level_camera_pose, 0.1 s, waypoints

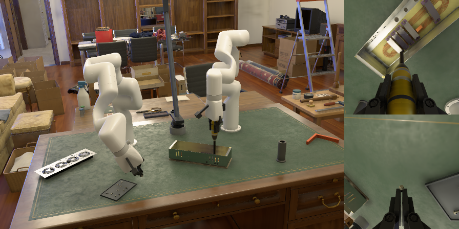R -191 785 1340, 41 88 26, -84 47 -26, 2. L 183 677 1566, 0 100 -1, -42 1 91, 33. Camera 856, -2 36 93, 100 5 0
R452696585541588526416547474002 L546669642500600499458501591033

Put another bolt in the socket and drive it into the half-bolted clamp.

R467696587557575534454564438000 L546671642499600500457500590000
